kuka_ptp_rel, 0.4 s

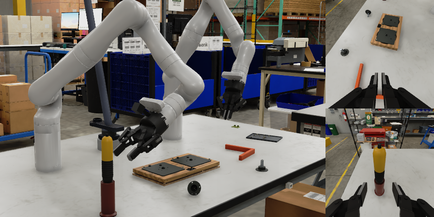R joints 32 50 9 88 47 80 41, 536 -361 928, -1 -87 -50, -100 0 0, 56. L joints -55 25 -33 125 -32 45 125, 387 314 926, 15 -57 -81, -97 -26 0, 8. Camera 1469 -1156 1275, -69 70 -18, 71 71 1

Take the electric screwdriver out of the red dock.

R: PTP_REL {A1 -1.46, A2 0.72, A3 2.09, A4 2.72, A5 1.11, A6 -4.68, A7 -0.61}
L: GRIP(9.0)
